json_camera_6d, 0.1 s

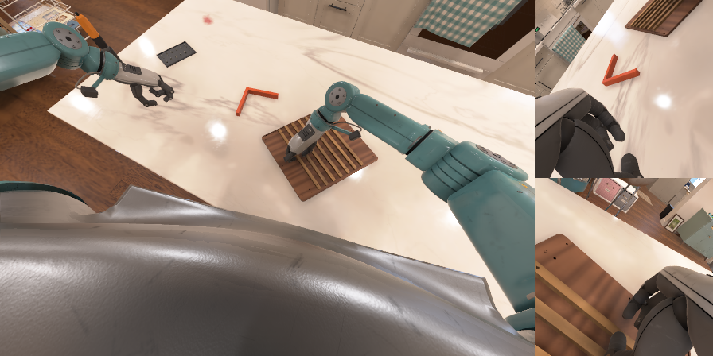R 102 -69 597, 3 35 94, -89 43 -14, 10, tips 18 29 106, 18 65 108, 7 44 74. L -346 -246 585, 0 36 93, -91 39 -16, 10, tips 18 -29 106, 17 -65 108, 6 -44 74. Base. Head 15 69. Camera 548, 0 -36 -93
{"right": {"position": [0.102, -0.069, 0.597], "rotation": [0.451, 0.831, -0.326, -0.892, 0.431, -0.138], "gripper": 0.010, "thumb": [0.018, 0.029, 0.106], "index": [0.018, 0.065, 0.108], "middle": [0.007, 0.044, 0.074]}, "left": {"position": [-0.346, -0.246, 0.585], "rotation": [0.424, 0.844, -0.327, -0.905, 0.394, -0.158], "gripper": 0.010, "thumb": [0.018, -0.029, 0.106], "index": [0.017, -0.065, 0.108], "middle": [0.006, -0.044, 0.074]}, "base": [0.000, 0.000, 0.000], "head": [0.254, 1.200]}

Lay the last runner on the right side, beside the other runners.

{"right": {"position": [0.122, -0.063, 0.587], "rotation": [0.451, 0.831, -0.326, -0.892, 0.424, -0.156], "gripper": 0.010, "thumb": [0.018, 0.029, 0.106], "index": [0.017, 0.065, 0.108], "middle": [0.007, 0.044, 0.073]}, "left": {"position": [-0.346, -0.245, 0.585], "rotation": [0.424, 0.844, -0.327, -0.905, 0.394, -0.158], "gripper": 0.010, "thumb": [0.017, -0.029, 0.106], "index": [0.017, -0.065, 0.108], "middle": [0.006, -0.044, 0.074]}, "base": [0.000, 0.000, 0.000], "head": [0.254, 1.200]}
